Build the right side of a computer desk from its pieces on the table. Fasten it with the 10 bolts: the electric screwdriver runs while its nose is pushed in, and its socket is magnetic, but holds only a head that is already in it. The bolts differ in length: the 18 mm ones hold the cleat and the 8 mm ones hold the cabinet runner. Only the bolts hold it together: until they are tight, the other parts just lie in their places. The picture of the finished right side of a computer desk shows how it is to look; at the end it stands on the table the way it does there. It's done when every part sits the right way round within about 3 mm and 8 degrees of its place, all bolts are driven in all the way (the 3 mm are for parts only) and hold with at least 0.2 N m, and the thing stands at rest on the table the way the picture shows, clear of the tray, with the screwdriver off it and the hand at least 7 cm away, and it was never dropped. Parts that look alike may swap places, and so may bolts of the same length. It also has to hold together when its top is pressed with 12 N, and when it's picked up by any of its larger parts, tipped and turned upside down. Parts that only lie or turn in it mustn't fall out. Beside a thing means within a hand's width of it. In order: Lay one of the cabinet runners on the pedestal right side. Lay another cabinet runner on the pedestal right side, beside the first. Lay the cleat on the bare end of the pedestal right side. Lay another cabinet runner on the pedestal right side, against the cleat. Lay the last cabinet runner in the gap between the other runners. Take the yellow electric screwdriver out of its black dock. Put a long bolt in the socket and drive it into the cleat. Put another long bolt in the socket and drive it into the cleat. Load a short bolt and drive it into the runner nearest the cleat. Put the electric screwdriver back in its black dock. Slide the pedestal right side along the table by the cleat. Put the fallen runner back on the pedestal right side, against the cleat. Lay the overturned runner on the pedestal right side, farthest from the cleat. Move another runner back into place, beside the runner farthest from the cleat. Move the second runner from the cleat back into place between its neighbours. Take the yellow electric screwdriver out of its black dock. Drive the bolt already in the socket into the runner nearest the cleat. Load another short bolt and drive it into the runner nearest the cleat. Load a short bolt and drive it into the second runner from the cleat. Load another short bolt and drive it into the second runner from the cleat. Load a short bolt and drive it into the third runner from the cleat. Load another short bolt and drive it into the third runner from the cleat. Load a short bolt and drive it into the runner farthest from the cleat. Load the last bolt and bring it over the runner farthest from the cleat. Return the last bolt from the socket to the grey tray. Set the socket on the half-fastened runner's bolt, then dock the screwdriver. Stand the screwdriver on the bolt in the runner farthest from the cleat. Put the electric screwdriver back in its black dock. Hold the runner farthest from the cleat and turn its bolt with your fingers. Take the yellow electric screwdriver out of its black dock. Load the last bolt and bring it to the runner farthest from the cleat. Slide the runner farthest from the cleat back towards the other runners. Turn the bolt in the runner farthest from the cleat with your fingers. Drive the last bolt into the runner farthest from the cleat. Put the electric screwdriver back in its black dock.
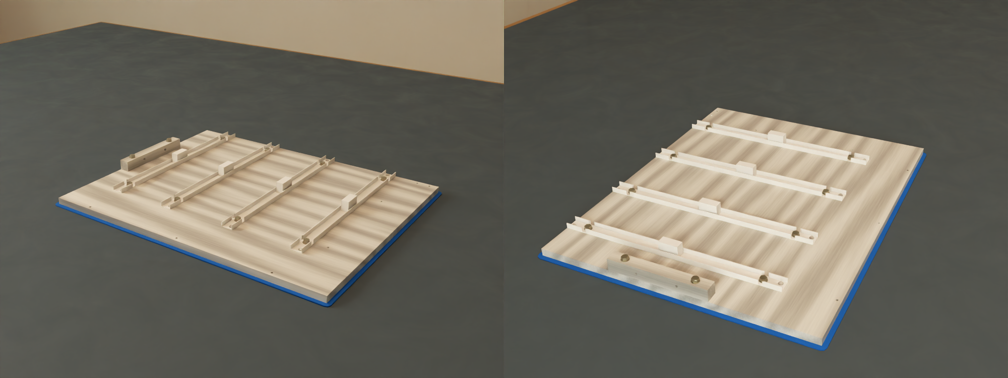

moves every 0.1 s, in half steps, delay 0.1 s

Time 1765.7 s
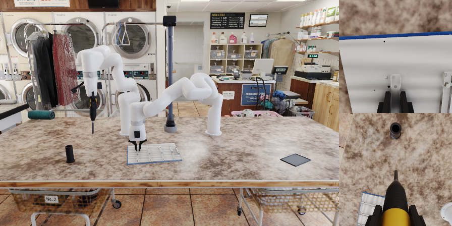C516 R391577566501600500461500592036e396519673 L450651582500600500599500511011e546553611

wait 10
L496500499
hold
L494500500
hold
hold
hold
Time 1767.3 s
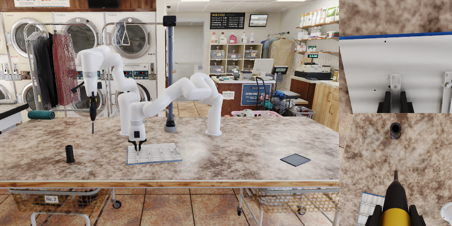C516 R391577566501600500461500592036e396519673 L450651582500600500599500511011e545553611

hold
hold
hold
hold
hold
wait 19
